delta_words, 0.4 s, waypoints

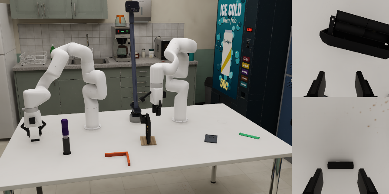R -702 729 1665, 0 100 0, 96 0 29, 56. L 68 573 1656, 2 100 -2, -33 2 95, 48. Camera 785, 0 28 96, 100 0 0

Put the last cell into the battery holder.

R right 0 tipaway 0 L right 141 down 21 away 16 ccw 27 tipleft 1 open 1
